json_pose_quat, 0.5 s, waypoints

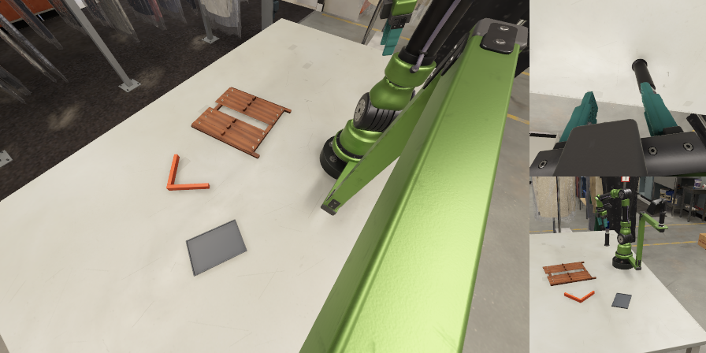R 84 -315 225, -20 -8 -98, 40 -92 -1, 59. Camera 19 448 528, 28 -38 -88, -80 -59 0
{"arm": {"position": [0.084, -0.315, 0.225], "rotation": [0.018, 0.973, 0.204, -0.104], "gripper": 0.059}}

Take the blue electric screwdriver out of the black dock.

{"arm": {"position": [-0.017, -0.420, 0.264], "rotation": [0.000, 0.994, 0.109, 0.005]}}
